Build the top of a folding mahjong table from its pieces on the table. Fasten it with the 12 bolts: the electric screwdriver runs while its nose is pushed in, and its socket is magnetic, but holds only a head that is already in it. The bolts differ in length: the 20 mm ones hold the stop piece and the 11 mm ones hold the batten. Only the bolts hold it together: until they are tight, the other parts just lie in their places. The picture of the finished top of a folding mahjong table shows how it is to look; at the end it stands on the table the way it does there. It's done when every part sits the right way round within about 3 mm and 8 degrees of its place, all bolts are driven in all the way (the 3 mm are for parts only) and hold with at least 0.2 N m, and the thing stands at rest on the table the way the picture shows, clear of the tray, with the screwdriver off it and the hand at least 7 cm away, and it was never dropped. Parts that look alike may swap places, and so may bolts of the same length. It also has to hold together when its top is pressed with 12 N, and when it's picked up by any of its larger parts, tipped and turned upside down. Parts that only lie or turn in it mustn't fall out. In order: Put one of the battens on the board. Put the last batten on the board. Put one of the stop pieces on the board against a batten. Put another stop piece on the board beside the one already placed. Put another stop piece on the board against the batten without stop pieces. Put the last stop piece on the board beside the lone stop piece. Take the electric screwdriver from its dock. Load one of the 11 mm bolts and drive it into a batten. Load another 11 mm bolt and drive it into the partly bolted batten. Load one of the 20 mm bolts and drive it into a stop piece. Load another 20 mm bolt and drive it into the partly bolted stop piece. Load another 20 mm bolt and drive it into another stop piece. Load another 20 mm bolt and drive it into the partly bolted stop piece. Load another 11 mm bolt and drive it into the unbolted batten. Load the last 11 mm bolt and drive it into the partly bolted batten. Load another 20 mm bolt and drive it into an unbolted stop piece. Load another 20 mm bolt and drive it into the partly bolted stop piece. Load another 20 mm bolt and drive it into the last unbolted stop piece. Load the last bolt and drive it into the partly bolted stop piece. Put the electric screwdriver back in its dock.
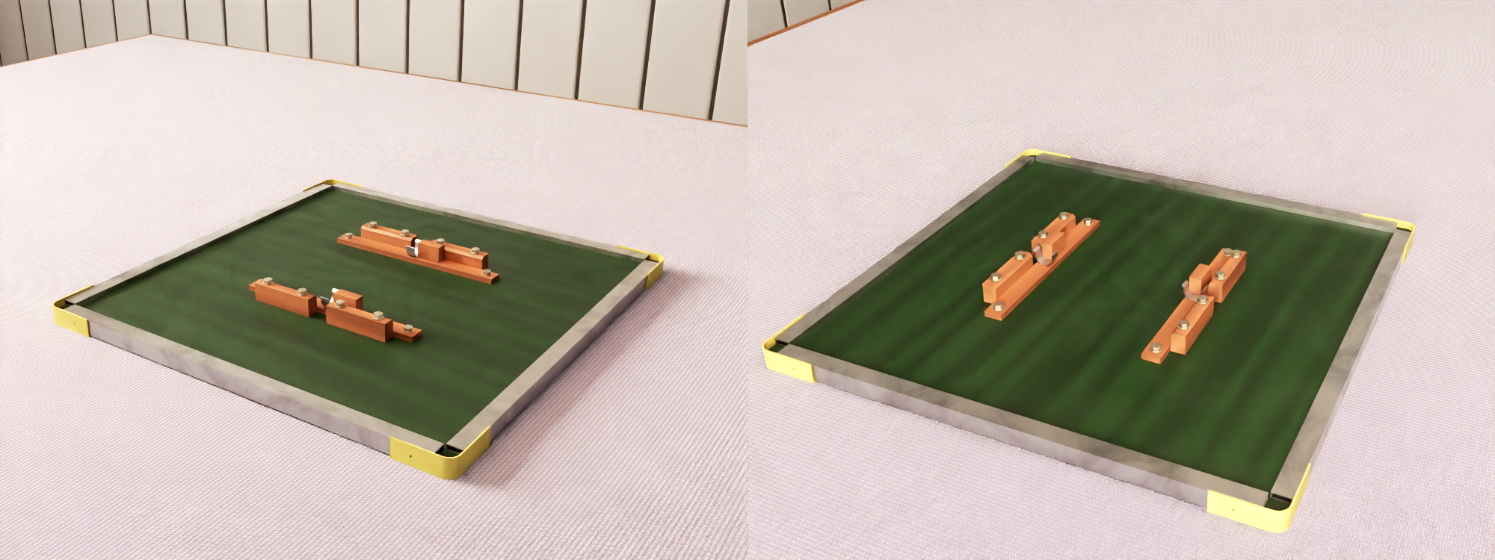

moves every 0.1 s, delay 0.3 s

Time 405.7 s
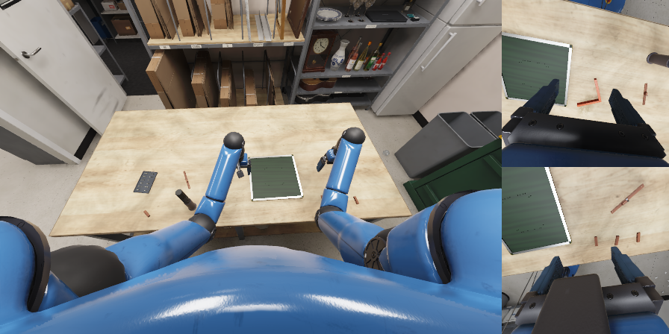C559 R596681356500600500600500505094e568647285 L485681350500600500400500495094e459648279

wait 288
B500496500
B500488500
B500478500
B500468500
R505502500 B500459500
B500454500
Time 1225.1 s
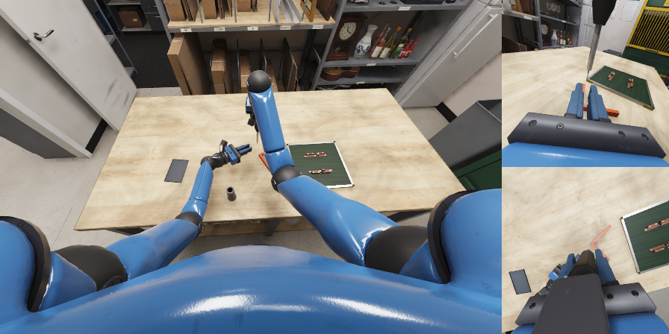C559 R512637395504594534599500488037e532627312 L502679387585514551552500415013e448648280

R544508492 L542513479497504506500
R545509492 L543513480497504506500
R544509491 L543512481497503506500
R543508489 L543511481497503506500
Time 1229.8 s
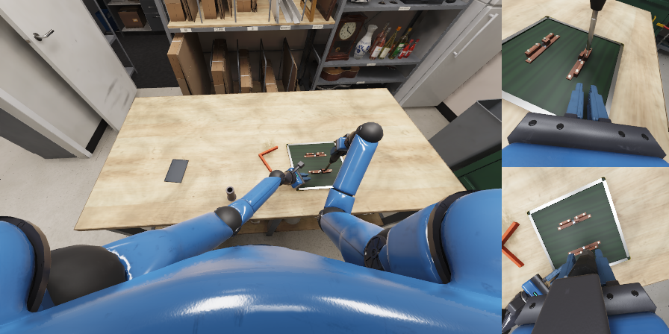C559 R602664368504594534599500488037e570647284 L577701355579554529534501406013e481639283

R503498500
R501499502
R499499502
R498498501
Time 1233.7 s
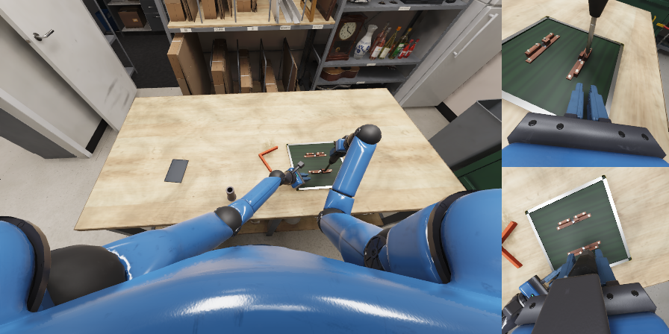C559 R602666368504594534599500488037e570648283 L577701355579554529534501406013e481639283

R501499498
R501499501
R501499502
R499499502
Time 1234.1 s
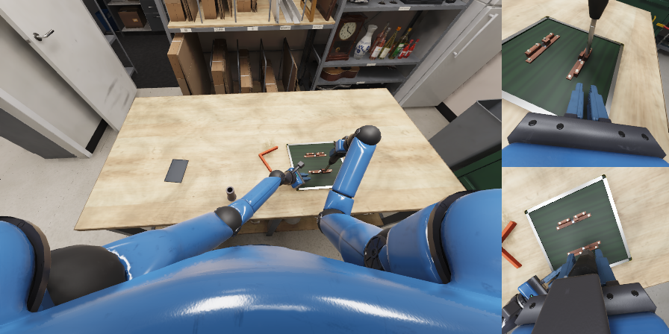C559 R602667368504594534599500488037e570648283 L577701355579554529534501406013e481639283

R497499501
R497499499
R498499497
R500500497
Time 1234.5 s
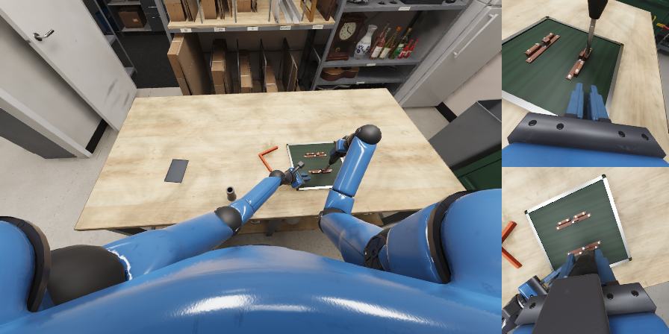C559 R603667368504594533599500488037e570647284 L577701355579554529534501406013e481639283

R501500498
R501500499
hold
R500500500
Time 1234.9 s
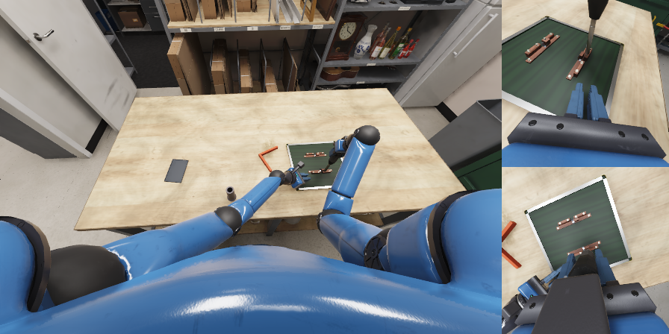C559 R602667368505594534599499488037e569648283 L577701355579554529534501406013e481639283

hold
hold
hold
hold
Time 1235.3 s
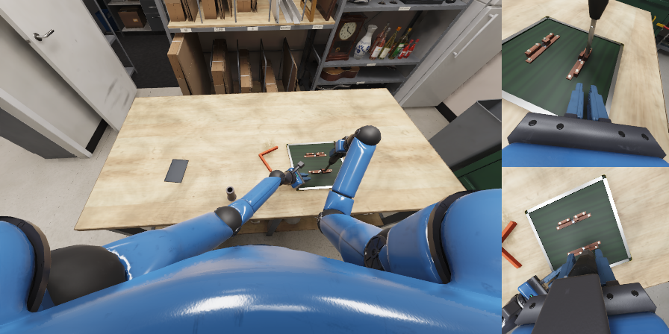C559 R602667368504594534599500488037e570648283 L577701355579554529534501406013e481639283

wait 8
R500498499
hold
R500497498
hold
hold
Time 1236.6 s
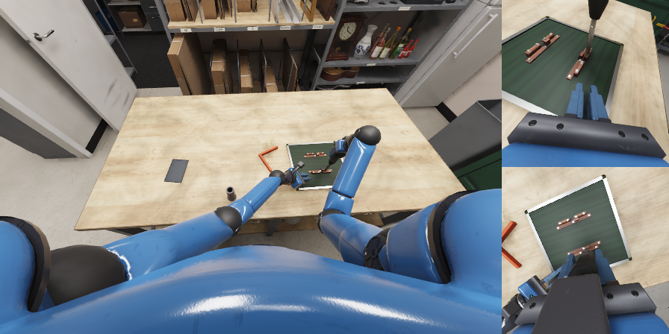C559 R602667368504594534599500488037e570648283 L577701355579554529534501406013e481639283

R500499499
R500500499
hold
R499500499
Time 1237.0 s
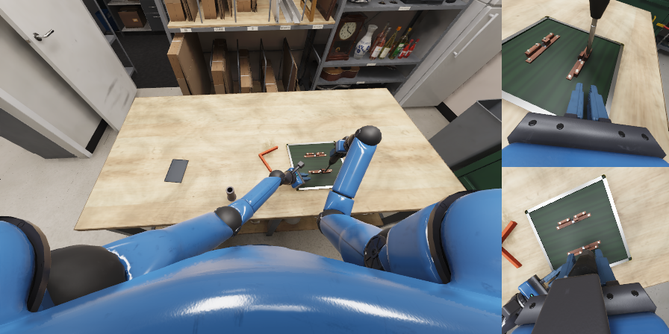C559 R602667367504594534599500488037e570648282 L577701355579554529534501406013e481639283

hold
hold
R500500500
R500500501
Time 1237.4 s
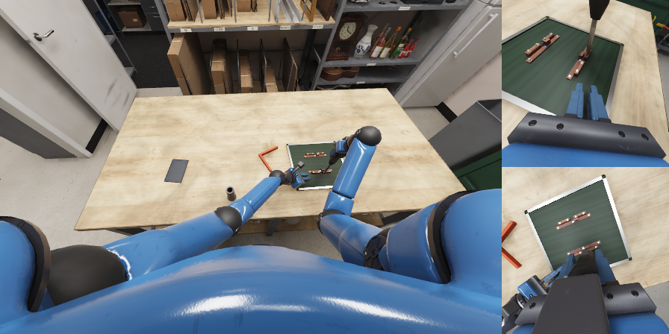C559 R602667367504594534599500488037e570648282 L577701355579554529534501406013e481639283

hold
hold
hold
hold
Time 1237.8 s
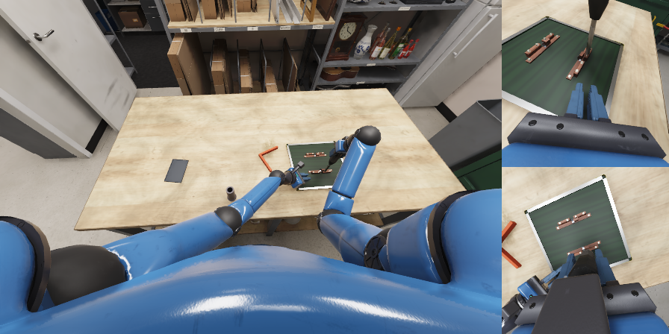C559 R602667368504594534599500488037e570648283 L577701355579554529534501406013e481639283

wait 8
L499502500
R500502500 L499505500
R500503501 L500507500
R500503501 L500507500
R500504501 L500506500
R500504500 L500505501
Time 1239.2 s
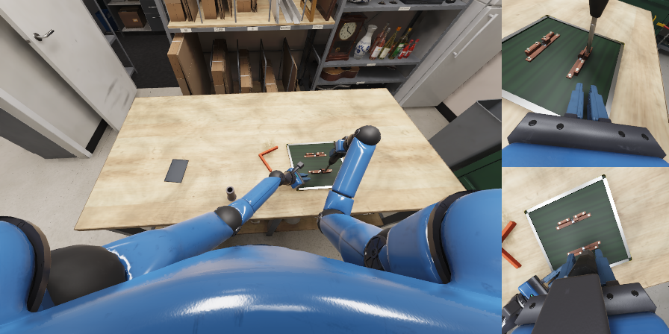C559 R602667368504594534599500488037e570648283 L577702355579554529534501406013e481639283

R499504500 L500504501
L500505500
R500504501 L500506499
hold
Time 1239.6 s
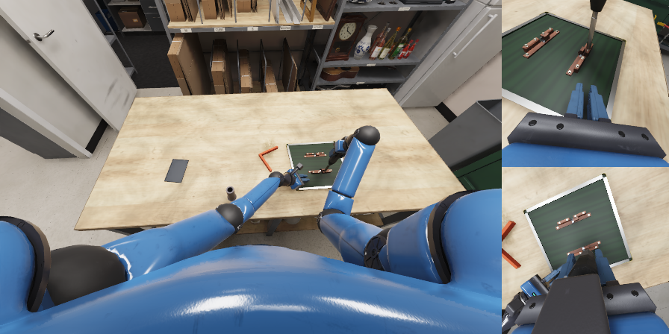C559 R603668368504594534599499488037e570648283 L577705355580553529534501406013e483638285

hold
hold
hold
hold
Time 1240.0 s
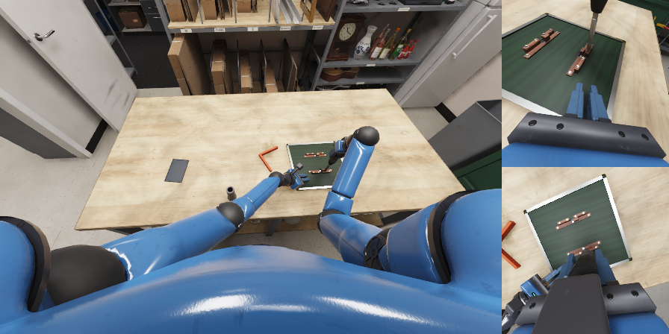C559 R603668368505594534599499488037e570648283 L577705356580553529534501406013e483637286

R500505501
R500505500
hold
hold
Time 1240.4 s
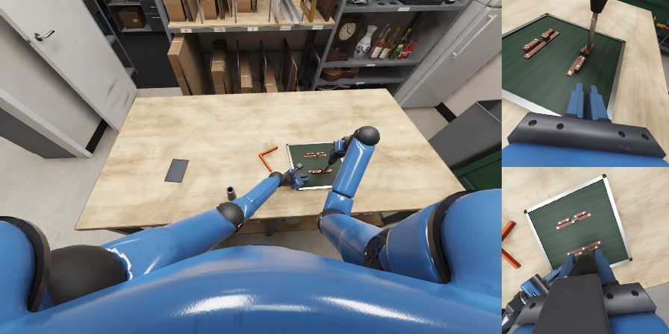C559 R603668369504594534599500489037e570648284 L577705355580552529534501406013e483637286

hold
R500505500
hold
hold
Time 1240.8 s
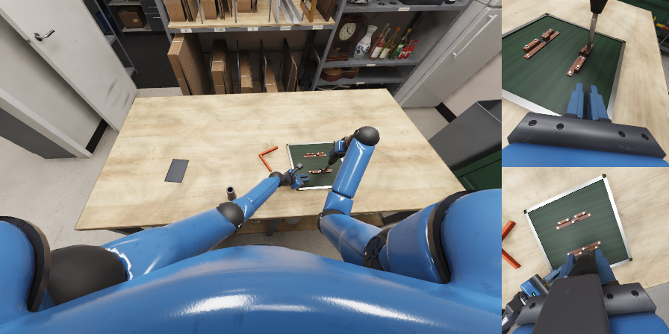C559 R603668368505594534599499489037e570648283 L577705355580552529534501406013e483637286

hold
hold
R501505501
hold
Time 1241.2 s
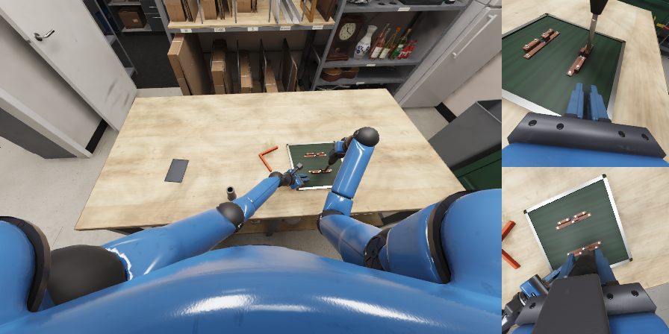C559 R603668368505594535599499489037e570648283 L577705355580552529534501406013e483637286

hold
hold
hold
hold
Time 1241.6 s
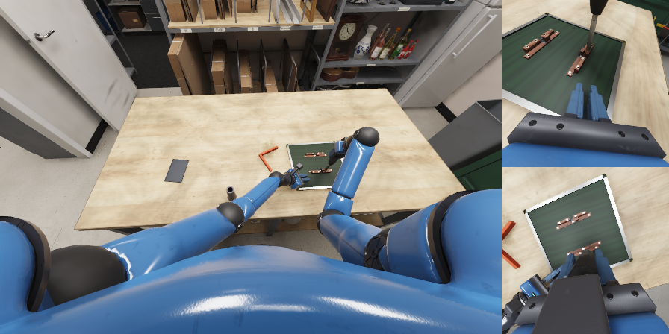C559 R603669368504594535599500489037e570648283 L577705355580552529534501406013e483637286

R500505500
hold
R500504501
hold
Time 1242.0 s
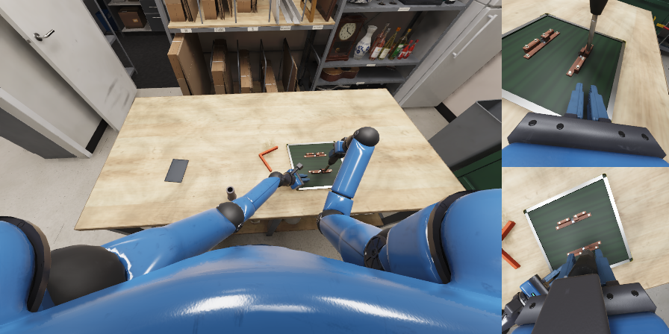C559 R603669368504594534599499489037e570648283 L577705355580552529534501406013e483637286

hold
hold
hold
R501504501
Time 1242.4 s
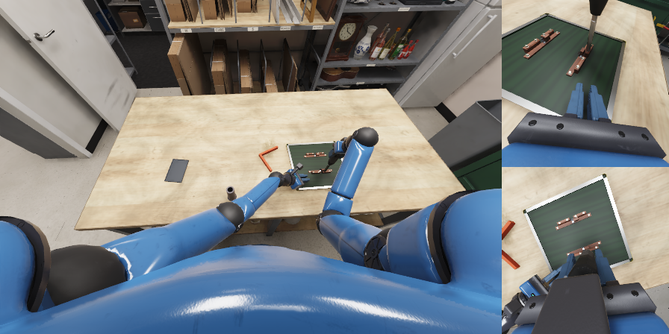C559 R603669368505594535599499489037e570648283 L577705355580552529534501406013e483637286

hold
R501504501
hold
hold
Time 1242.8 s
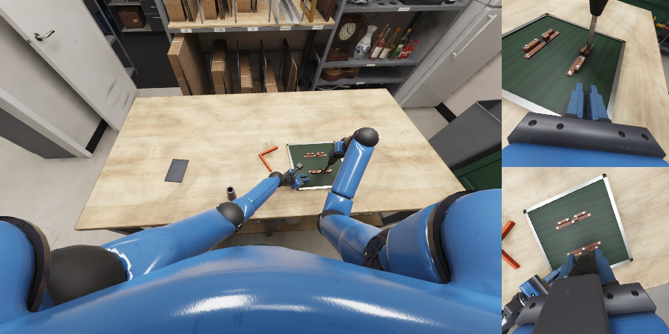C559 R603669368505594535599499489037e570648283 L577705355580552529534501406013e483637286

R500505500
hold
hold
hold
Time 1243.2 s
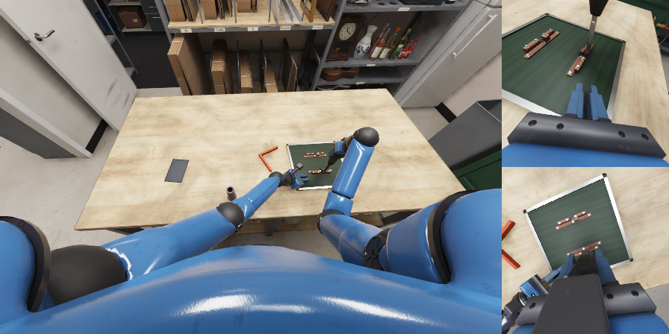C559 R603669368504594534599500489037e570648283 L577705355580552529534501406013e483637286

hold
hold
hold
R500505500
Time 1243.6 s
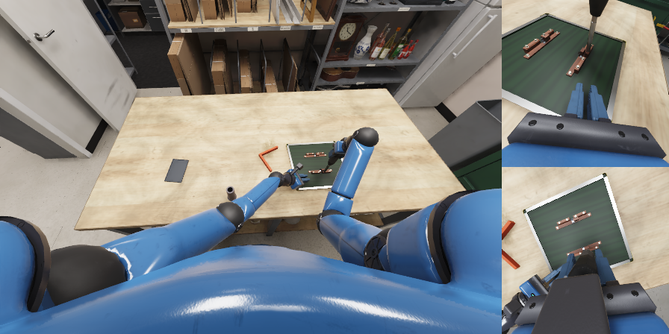C559 R603669368504594534599499489037e570648283 L577705355580552529534501406013e483637286

hold
hold
hold
hold
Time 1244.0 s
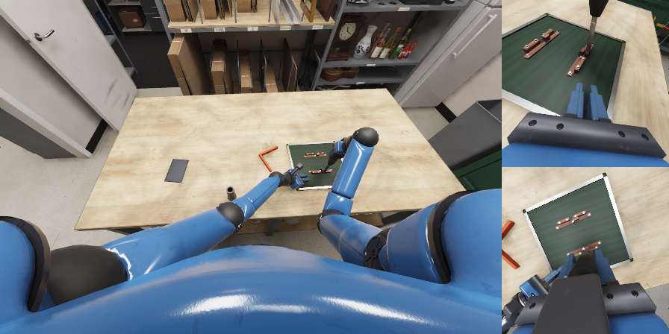C559 R603669368505594534599499489037e570648283 L577705355580552529534501406013e483637286

R501502501
R500499500
R500498500
hold
